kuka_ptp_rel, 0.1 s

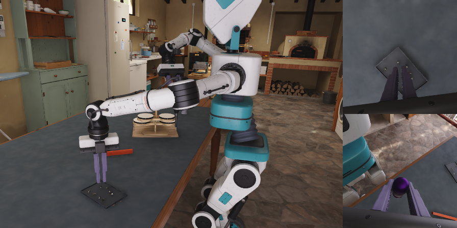R joints 121 11 -109 98 -25 57 111, 291 116 1045, -40 45 -80, 75 67 0, 35. L joints 86 72 -103 74 94 -74 128, 453 541 811, 0 -1 -100, -80 -60 0, 9. Torso joints 339. Base. Camera -5 1240 1311, 27 -92 -29, -96 -29 4

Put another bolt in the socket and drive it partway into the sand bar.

R: PTP_REL {A1 0.08, A2 0.09, A3 0.03, A4 0.11, A5 0.01, A6 0.00, A7 0.04}
R: GRIP(25.0)
L: PTP_REL {A1 -1.01, A2 -0.30, A3 -0.06, A4 -0.62, A5 0.18, A6 1.05, A7 -0.34}
L: GRIP(9.7)
